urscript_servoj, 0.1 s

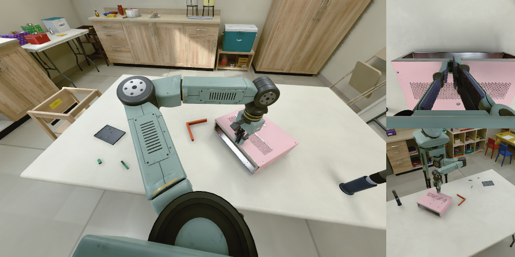R joints -40 104 83 122 75 89 152, 597 -152 117, 0 1 -100, 81 58 0, 9. Torso joints 614. Base. Camera 233 11 581, 65 9 -75, 13 -99 0
servoj([-0.7041, 1.8097, 1.4485, 2.1274, 1.3053, 1.5513, 2.6581])
rq_move(237)
set_torso([0.614])
set_base([0.000, 0.000, 0.0000])

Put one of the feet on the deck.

servoj([-0.7052, 1.8208, 1.4309, 2.1180, 1.2867, 1.5622, 2.6556])
rq_move(243)
set_base([0.000, 0.000, -0.0001])
